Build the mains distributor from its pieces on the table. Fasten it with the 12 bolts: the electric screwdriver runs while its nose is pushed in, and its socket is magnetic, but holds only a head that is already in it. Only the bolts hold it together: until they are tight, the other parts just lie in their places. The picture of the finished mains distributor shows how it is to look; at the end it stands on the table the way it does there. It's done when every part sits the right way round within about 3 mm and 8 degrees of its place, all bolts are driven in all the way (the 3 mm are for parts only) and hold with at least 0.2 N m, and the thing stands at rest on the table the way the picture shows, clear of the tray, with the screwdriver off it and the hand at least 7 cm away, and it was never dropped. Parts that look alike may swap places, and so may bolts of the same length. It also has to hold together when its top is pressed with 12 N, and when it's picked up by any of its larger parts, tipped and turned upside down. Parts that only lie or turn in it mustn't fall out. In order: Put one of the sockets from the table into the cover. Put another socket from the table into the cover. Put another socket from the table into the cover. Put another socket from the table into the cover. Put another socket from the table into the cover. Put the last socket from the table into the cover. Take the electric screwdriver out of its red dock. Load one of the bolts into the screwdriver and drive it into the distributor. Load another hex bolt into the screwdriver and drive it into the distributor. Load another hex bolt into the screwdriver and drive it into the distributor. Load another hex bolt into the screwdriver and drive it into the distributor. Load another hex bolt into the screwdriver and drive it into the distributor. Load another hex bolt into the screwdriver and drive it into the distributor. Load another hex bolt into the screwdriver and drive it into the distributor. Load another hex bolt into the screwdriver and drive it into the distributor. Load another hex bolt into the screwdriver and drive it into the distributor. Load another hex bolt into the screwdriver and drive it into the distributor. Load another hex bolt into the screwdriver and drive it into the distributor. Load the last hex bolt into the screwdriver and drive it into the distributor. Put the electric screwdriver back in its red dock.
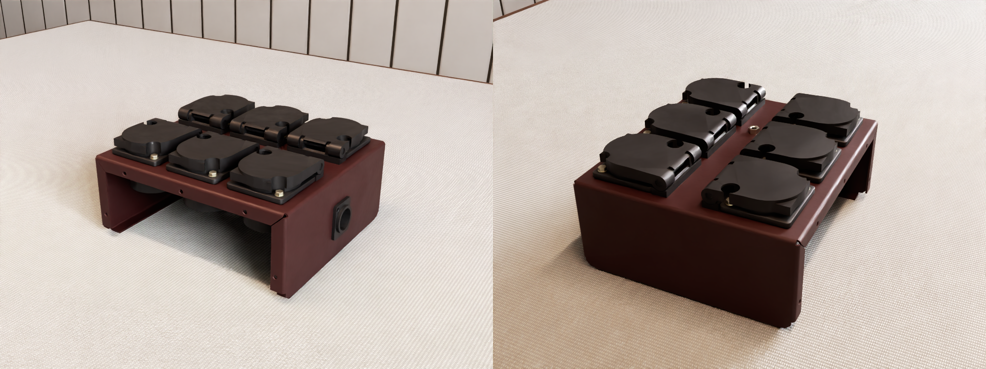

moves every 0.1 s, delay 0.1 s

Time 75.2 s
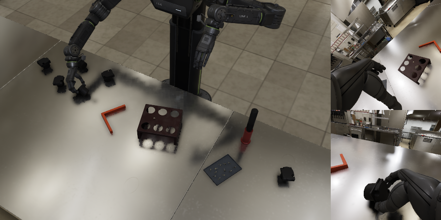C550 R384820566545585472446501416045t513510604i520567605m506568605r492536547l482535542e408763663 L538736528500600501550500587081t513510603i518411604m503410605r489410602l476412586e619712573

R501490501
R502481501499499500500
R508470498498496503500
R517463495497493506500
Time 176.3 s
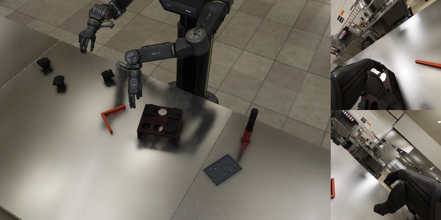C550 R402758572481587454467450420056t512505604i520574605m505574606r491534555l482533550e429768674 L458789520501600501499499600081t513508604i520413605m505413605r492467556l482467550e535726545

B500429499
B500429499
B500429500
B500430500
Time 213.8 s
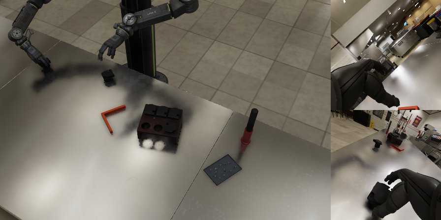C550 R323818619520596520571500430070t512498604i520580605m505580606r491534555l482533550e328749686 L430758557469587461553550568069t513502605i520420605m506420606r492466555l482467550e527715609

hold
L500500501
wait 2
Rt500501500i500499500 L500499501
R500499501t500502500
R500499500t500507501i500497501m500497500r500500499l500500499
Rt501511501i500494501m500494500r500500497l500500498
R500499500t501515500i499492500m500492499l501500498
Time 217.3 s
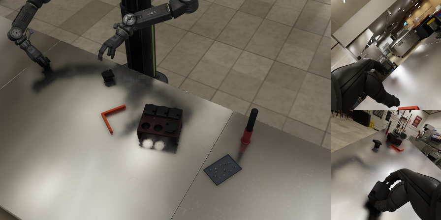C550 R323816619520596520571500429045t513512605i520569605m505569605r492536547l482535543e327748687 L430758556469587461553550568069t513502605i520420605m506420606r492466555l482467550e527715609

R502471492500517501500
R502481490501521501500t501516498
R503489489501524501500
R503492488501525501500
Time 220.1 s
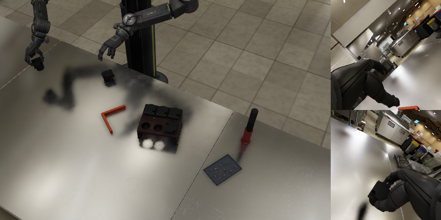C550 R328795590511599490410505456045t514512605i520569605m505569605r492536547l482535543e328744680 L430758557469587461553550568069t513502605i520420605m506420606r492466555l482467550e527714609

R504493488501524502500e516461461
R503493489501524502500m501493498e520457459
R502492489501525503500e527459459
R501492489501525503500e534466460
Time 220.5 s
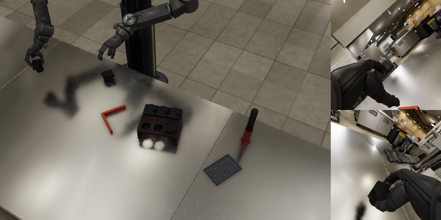C550 R329793586506599489402504483045t514512605i520569605m505569605r492536547l482535543e333733668 L430758556469587461553550568069t513502605i520420605m506420606r492466555l482467550e527714609

R501492489501524503500e538475463
R501492490501521502500e540484468
R501493492501517501500
R501494495500512501500e529496483
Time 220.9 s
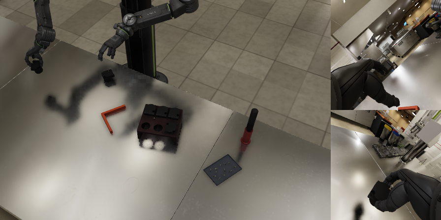C550 R330791582500599489401501511045t514512605i520569605m506569605r492536547l482535543e344723656 L430758556469587461553550568069t513502605i520420605m506420606r492466555l482467550e527714609

R501497498
Rm499493499
hold
hold
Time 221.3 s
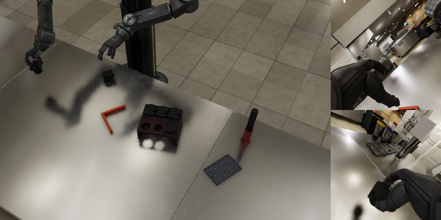C550 R330790580498599490402500521045t514512605i520569605m506569605r492536547l482535543e351722652 L430758556469587461553550568069t513502605i520420605m506420606r492466555l482467550e527714609

hold
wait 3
B500503500
B500508500
B500514500
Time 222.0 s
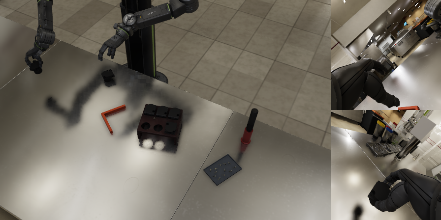C550 R330790580498599490402500521045t514512605i520569605m505569605r492536547l482535543e352722652 L430758556469587461553550568069t513502605i520420605m506420606r492466555l482467550e527714609

B500520500
B500526500
B500531500
B500536500
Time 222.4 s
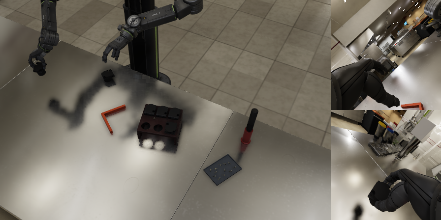C550 R337790576498599490402500521045t514512605i520569605m505569605r492536547l482535543e358722648 L436758553469587461554550568069t513502605i520420605m506420606r492466555l482467550e534714605

Ri499492500 B500541500
B500545500
B499549500
Ri499492499 B499554500
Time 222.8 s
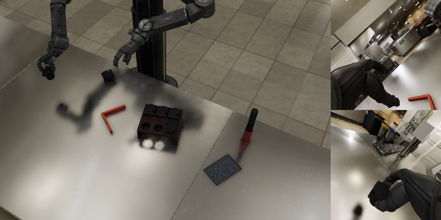C550 R351790568498599490402500521045t514512605i520569606m505569605r492536547l482535543e373722639 L451758544469587461554550568069t513502605i520420605m506420606r492466555l482467550e548714597

B500557500
B500560500
B500563500
B500565500
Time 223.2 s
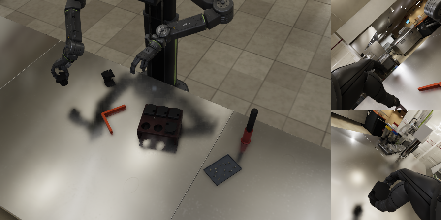C550 R371790556498599490402500521045t514512605i519569605m505569605r492536547l482535543e393722628 L471758533469587461553550568069t513502605i520420605m506420606r492466555l482467550e569714585

B500566500
B500567500
B500568500
B500569500
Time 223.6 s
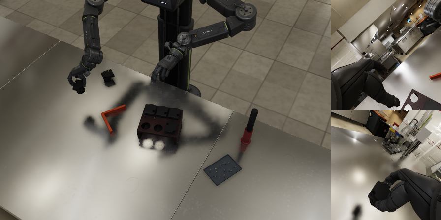C550 R395790542498599490402500521045t514512605i519569605m505569605r492536547l482535543e417722614 L495758519469587461553550568069t513502605i520420605m506420606r492466555l482467550e593714571

B499568500
B499567500
B500566500
B500565500
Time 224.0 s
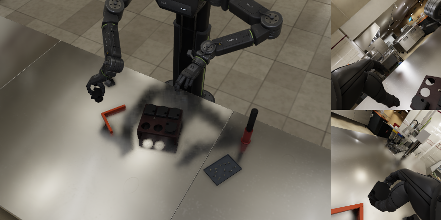C550 R420790528498599490402500521045t514512605i519569605m505569605r492536547l482535543e441722600 L520758504469587461553550568069t513502605i520420605m506420606r492466555l482467550e617714557

B500562500
B500559500
B500556500
R499499503 B499552500
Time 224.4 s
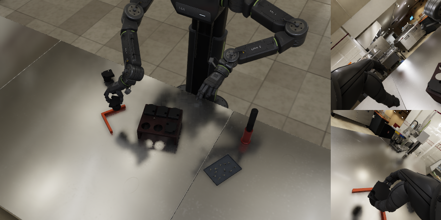C550 R443790514498599490402500521045t514512605i519569605m505569605r492536547l482535543e464722587 L542758491469587461553550568069t513502605i520420605m506420606r492466555l482467550e640714544

B499548500
Rt500516498 B500544500
B500540500
B500535500
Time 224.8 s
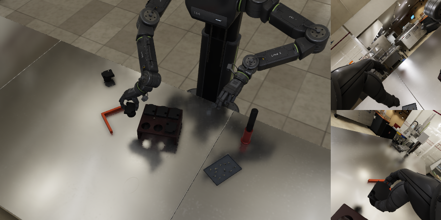C550 R460790505498599490402500521045t514512605i519569605m505569605r492536547l482535543e481722577 L560758481469587461553550568069t513502605i520420605m506420606r492466555l482467550e657714534

B500529500
B500523500
B500518500
B500513500
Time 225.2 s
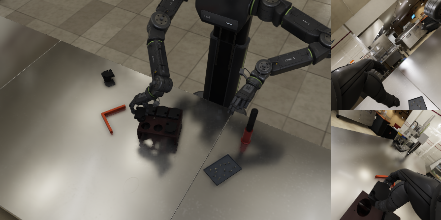C550 R471790498498599490402500521045t513512605i519569605m505569605r492536547l482535543e492722570 L571758474469587461553550568069t513502605i520420605m506420606r492466555l482467550e668714527

B500507500
hold
hold
hold
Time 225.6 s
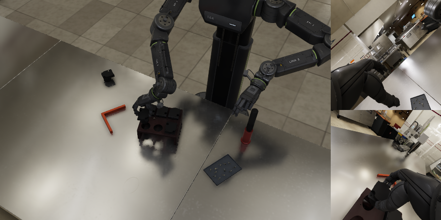C550 R474790496498599490402500521045t513512605i519569605m505569605r492536547l482535543e495722568 L574758473469587461553550568069t513502605i520420605m506420606r492466555l482467550e671714525

hold
hold
hold
hold
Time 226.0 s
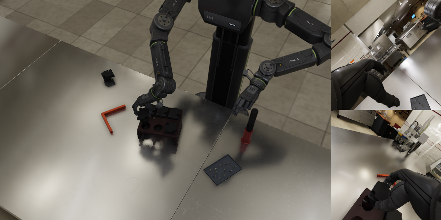C550 R474790496498599490402500521045t513512605i519569605m505569605r492536547l482535543e495722568 L574758473469587461553550568069t513502605i520420605m506420606r492466555l482467550e671714526

hold
hold
hold
hold
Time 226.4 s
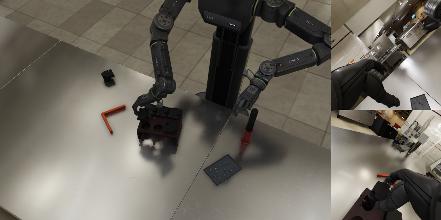C550 R474790496498599490402500521045t513512605i519569605m505569605r492536547l482535543e495722568 L574758473469587461553550568069t513502605i520420605m506420606r492466555l482467550e671714526

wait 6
R502501500
R506506497
R508511496
R506516498e521521496
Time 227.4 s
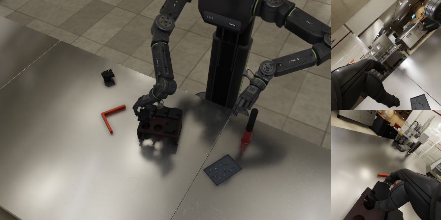C550 R475791495498599490402500521045t513512605i519569605m505569605r492536547l482535543e497722568 L574758473469587461553550568069t513502605i520420605m506420606r492466555l482467550e671714526

R502515500
hold
R499505503
hold
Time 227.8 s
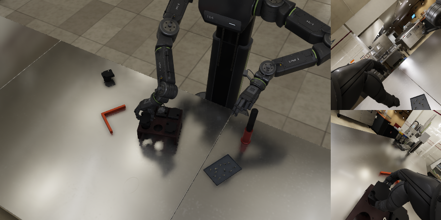C550 R476796495498599490402500521045t513512605i519569605m505569605r492536547l482535543e502728567 L574758473469587461553550568069t513502605i520420605m506420606r492466555l482467550e671714525

hold
hold
R500498502
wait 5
Rt501516497
hold
hold
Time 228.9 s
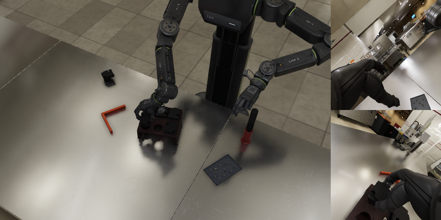C550 R476796495498599490402500521045t513512605i519569605m505569605r492536547l482535543e502728567 L574758473469587461553550568069t513502605i520420605m506420606r492466555l482467550e671714525

Rt501515498
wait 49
Ri500493500
R498499504 B500502500
R496499505 B500504500
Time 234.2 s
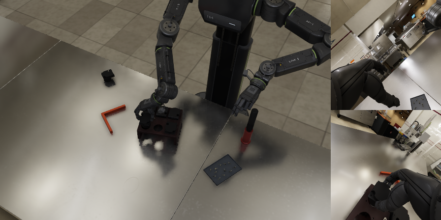C550 R476796495498599490402500521045t513512605i519569605m505569605r492536547l482535543e502728567 L574758473469587461553550568069t513502605i520420605m506420606r492466555l482467550e671714525

R494499506 B500507500
R492499507 B500509500
R489498509 B500512500
R487498510 B500513500
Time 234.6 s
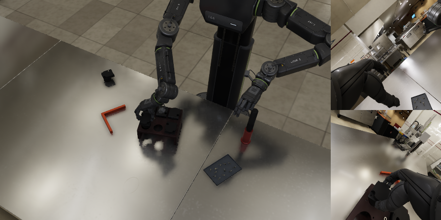C550 R477796494498599490402500521045t513512605i520569606m505569605r492536547l482535543e502728566 L576758472469587461553550568069t513502605i520420605m506420606r492466555l482467550e674714524

R484498511 B500515500
R483499511 B500515500
R483499512t502515497i499492499 B500516500
R483499512 B500516500
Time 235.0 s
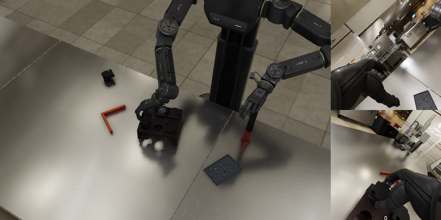C550 R477796494498599490402500521045t513512605i520569606m505569605r492536547l482535543e502727566 L581758469469587461553550568069t513502605i520420605m506420606r492466555l482467550e679714521

R484499512 B500515500
R485499511 B500514500
R485499510t500515498 B500513500
R487499509 B500511500
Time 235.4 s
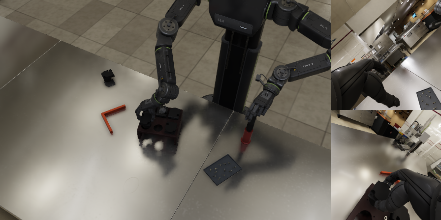C550 R477796494498599490402500521045t515512604i520569605m505569605r492536547l482535543e502726566 L587758465469587461553550568069t513502605i520420605m506420606r492466555l482467550e684714518

R490499508 B500508500
R493499507m500493498 B500506500
R495499505 B500504500
hold
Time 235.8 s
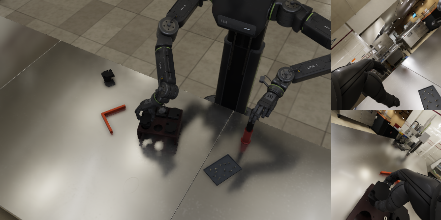C550 R477796494498599490402500521045t514512604i520569605m505569605r492536547l482535543e502726566 L590758463469587461553550568069t513502605i520420605m506420606r492466555l482467550e687714516

R499499502t500516498
hold
hold
hold
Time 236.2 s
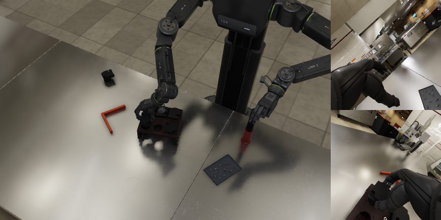C550 R476796495498599490402500521045t514512605i519569605m505569604r492536547l482535543e502726566 L590758463469587461554550568069t513502605i520420605m506420606r492466555l482467550e688714516

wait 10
Rm500493499
hold
hold
hold
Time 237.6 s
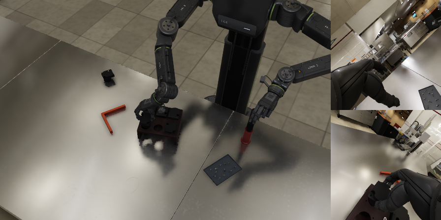C550 R476796495498599490402500521045t514512605i520569605m505569604r492536547l482535543e502726566 L590758463469587461553550568069t513502605i520420605m506420606r492466555l482467550e688714516

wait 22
Rt500516498
hold
hold
R500499502499500500500
R500500503497500501500
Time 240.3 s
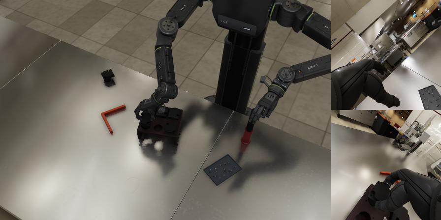C550 R476796495498599490402500521045t513512605i520569605m505569604r492536547l482535543e502726566 L590758463469587461553550568069t513502605i520420605m506420606r492466555l482467550e688714516

R500500504496500502500
R500501504495499502500
R500501504494499502500e493496504
R501501503494499502500
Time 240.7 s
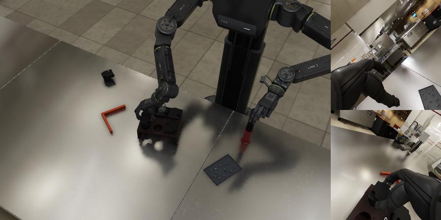C550 R476797495496599486402499521045t513512605i520569605m505569604r492536547l482535543e500726567 L590758463469587461553550568069t513502605i520420605m506420606r492466555l482467550e688714516

R501501504494500502500
R500501504494500502500
R500501504494500502500
R500501504494500502500e494497504
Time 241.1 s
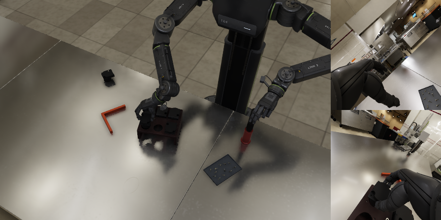C550 R477797495493598479402498521045t513512605i520569605m505569604r492536547l482535543e497724569 L590758463469587461553550568069t513502605i520420605m506420606r492466555l482467550e688713516

R500501505494499502500
R500501504494499502500t501516498
R501501504494499502500
R500501504495500502500
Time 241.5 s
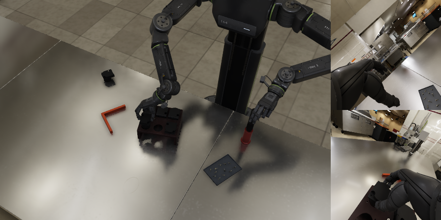C550 R477798496491596472402497520045t513512605i520569605m505569604r492536547l482535543e494724571 L590758463469587461554550568069t513502605i520420605m506420606r492466555l482467550e688714516

R501501504495500502500
R500501505494500502500
R500501505494500502500
R500501504494500502500
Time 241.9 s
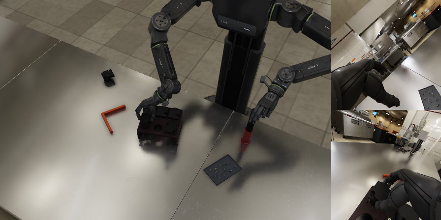C550 R477798497489594467402495520045t513512605i520569605m505569604r492536547l482535543e493724573 L590758463469587461553550568069t513502605i520420605m506420606r492466555l482467550e688714516

R501501503495499502500
R501502502t502516498
R500502502
R500502502
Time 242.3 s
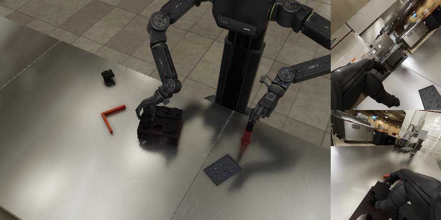C550 R477799497487591461402494520045t513512605i520569605m505569604r492536547l482535543e491724574 L590758463469587461553550568069t513502605i520420605m506420606r492466555l482467550e688714516

R500501503
R500500504t501516497
R500500504
R500500503502500500500
